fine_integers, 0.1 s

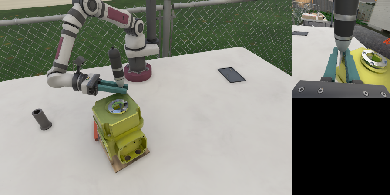R 396 -113 206, 33 93 -15, 94 -32 6, 16. Camera 866 -125 561, -74 15 -65, 22 97 -4
39614,-11255,20623,-15590,-11730,-14013,1602

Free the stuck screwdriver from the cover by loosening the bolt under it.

39629,-11275,20638,-15600,-11717,-14023,0
